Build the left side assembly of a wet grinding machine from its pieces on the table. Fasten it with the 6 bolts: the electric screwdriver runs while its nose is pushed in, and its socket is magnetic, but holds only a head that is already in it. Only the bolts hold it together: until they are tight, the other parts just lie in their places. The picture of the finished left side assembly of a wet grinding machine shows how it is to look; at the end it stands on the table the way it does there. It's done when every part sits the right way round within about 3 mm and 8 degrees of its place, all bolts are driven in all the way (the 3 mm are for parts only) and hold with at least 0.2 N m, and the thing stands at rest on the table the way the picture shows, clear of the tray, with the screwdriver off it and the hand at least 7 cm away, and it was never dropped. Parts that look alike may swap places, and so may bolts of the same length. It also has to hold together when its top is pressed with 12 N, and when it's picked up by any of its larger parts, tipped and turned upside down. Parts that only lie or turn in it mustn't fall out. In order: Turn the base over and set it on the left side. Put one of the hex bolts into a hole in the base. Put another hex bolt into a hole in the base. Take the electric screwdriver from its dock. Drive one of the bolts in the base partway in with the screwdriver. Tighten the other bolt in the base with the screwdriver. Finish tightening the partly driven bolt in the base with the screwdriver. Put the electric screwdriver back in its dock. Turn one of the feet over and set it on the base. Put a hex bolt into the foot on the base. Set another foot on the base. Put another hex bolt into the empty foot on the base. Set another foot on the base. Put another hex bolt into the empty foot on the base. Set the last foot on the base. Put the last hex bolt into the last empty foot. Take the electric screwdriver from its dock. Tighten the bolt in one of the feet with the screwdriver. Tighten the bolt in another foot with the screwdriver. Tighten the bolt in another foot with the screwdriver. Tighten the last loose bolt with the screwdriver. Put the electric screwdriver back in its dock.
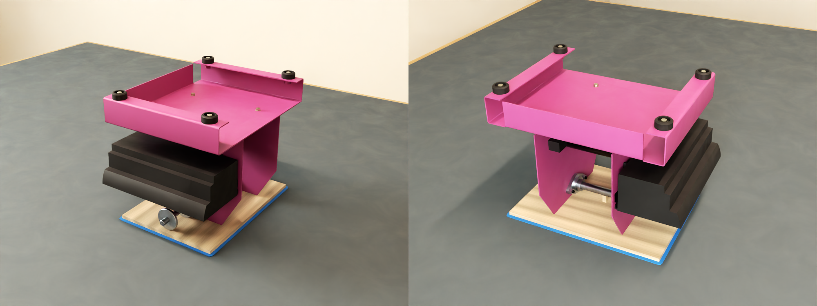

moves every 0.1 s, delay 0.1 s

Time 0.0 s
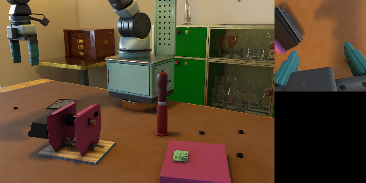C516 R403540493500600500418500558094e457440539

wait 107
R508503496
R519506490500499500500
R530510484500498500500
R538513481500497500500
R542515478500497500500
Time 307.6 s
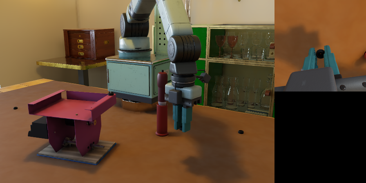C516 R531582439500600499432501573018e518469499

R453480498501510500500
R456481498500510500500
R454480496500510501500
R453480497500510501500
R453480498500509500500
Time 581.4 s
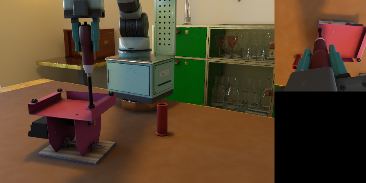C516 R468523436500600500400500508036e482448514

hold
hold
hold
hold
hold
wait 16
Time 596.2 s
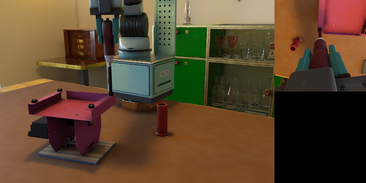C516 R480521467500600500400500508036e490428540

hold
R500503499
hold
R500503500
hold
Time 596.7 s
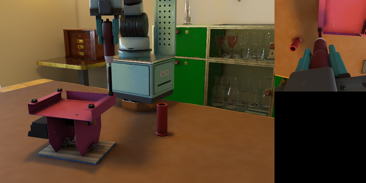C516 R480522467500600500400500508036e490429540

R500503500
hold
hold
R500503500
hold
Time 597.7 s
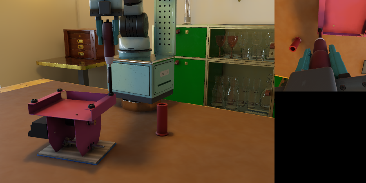C516 R480523467500600500400500508036e490429540

hold
hold
hold
R500503500
R500504500
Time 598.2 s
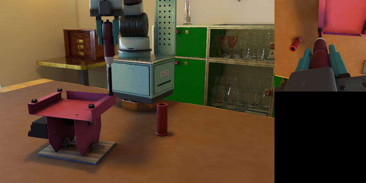C516 R480523467500600500400500508036e490429540

hold
hold
hold
hold
hold
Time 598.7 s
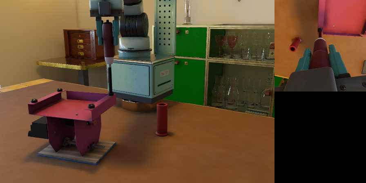C516 R480523467500600500400500508036e490429540

hold
hold
R500504500
hold
R500503500
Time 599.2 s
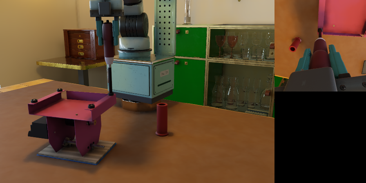C516 R480523467500600500400500508036e490429540

hold
hold
hold
R500504500
hold
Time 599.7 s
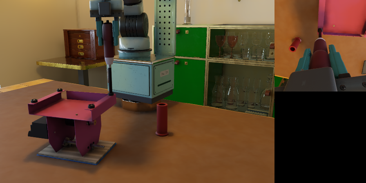C516 R480523467500600500400500508036e490429540

R500503500
hold
hold
hold
R500504500
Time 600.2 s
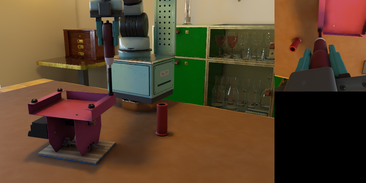C516 R480523467500600500400500508036e490429539

hold
hold
hold
hold
hold
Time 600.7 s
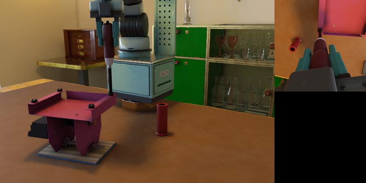C516 R480524467500600500400500508036e490429539

hold
Re494501501
hold
hold
hold
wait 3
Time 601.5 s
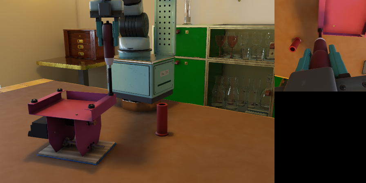C516 R480523467500600500400500508036e488429540

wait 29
R500498500
R500491499
R504487502
R511483505
R522488511
R535497517
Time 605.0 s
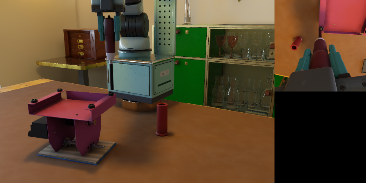C516 R482519468500600500400500508036e489427542

R543503520
R546504520
R546503519
R546502520
R543505520
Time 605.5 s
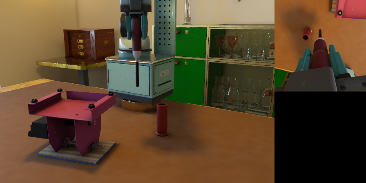C516 R504520478499600500400499508036e497424551

R540509520
R531515515
R521521509
R509526504
R502529503
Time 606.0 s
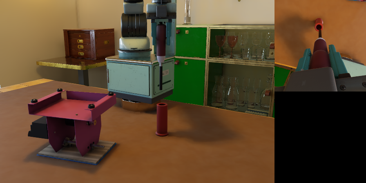C516 R522527487500600500400500508036e501423552

R499530502
R499530500
R500530499
R501529499
R501529500
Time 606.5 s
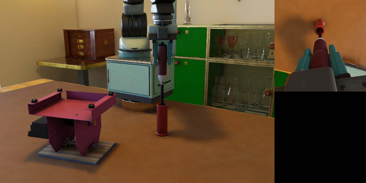C516 R523544488500600500400500508036e502427541

R502529500
R501525500
R500520501
R500513500
R500506499
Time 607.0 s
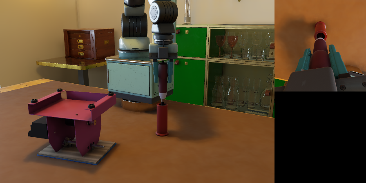C516 R524558488500600500400500508036e504433530

hold
R500499499
hold
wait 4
R499501500
R499503500
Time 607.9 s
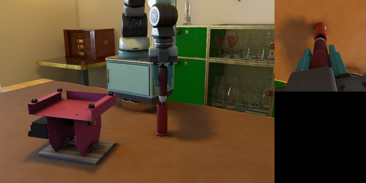C516 R523561487500600500400500508036e504434529

R499504500
R500504500
R500503500
R499503500
R499504500
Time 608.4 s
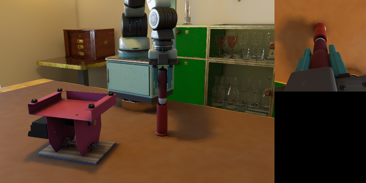C516 R523563487500600500400500508036e505435527

R500504500
R501503500
R501503499
hold
R500500500
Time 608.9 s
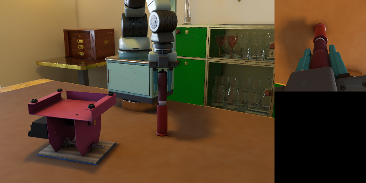C516 R523565487500600500400500508036e505437525

hold
hold
hold
R500500500500500500534
hold
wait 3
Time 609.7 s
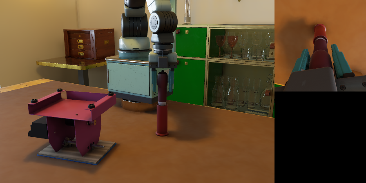C516 R523566487500600500400500508046e505437525

hold
hold
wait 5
R500497500
R501487499
R501477499
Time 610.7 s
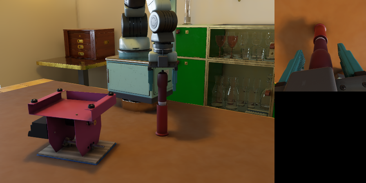C516 R523565487500600500400500508070e505437525

R500470499
R499468500
R499468500
R500470499
R499477500
